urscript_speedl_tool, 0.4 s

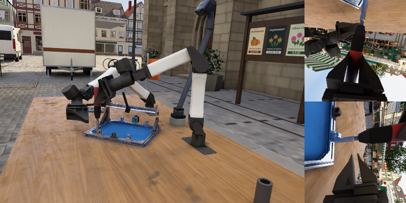R -289 325 1013, 30 31 -90, 9 -95 -30, 13. L -240 235 1010, -91 42 5, -5 -1 -100, 31. Camera 408, 1 21 98, 100 -5 0

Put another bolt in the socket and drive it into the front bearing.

speedl(in_tool([0.000, 0.000, 0.000, 0.00, 0.00, 0.00]), a=5) # right
rq_move(209) # right
speedl(in_tool([-0.035, 0.000, -0.016, 0.00, 0.01, 0.01]), a=5) # left
rq_move(184) # left
